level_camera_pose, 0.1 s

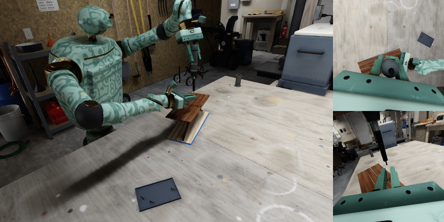R 99 408 865, 84 16 52, 53 0 -85, 12. L 111 221 865, 22 91 -35, -85 0 -53, 31. Base. Camera 601, -3 48 87, 100 6 0
R525602466584516552553500415012 L528555466522591465415500447031 B500500500

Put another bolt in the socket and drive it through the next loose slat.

R522602465583522552553499415014 L526556468522591465415500447000
